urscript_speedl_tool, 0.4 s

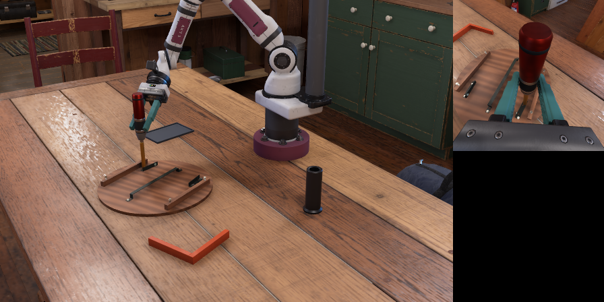R -250 604 1503, -27 54 -80, -94 1 33, 30. Camera 1509, -1 41 91, 100 2 0

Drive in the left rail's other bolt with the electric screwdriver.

speedl(in_tool([0.010, 0.001, -0.007, 0.00, 0.03, 0.00]), a=5)
rq_move(255)
